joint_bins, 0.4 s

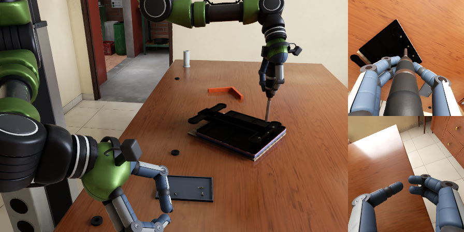R joints 55 -10 96 66 -94 30, 440 -411 190, 75 -2 -66, -17 -97 -15, 10, tips 0 -14 130, 12 13 131, -12 13 131. L joints 2 25 68 38 -81 107, 641 168 200, -2 0 -100, 35 -94 0, 19, tips 0 19 145, 12 -19 145, -12 -15 145. Torso joints 783. Base. Camera 518 -727 511, -18 89 -42, 98 20 -2

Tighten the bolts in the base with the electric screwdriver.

128 128 128 128 128 128 19 128 128 128 128 128 128 128 128 128 128 128 129 128 128 128 9 128 128 128 128 128 128 128 128 128 128 128 128 128
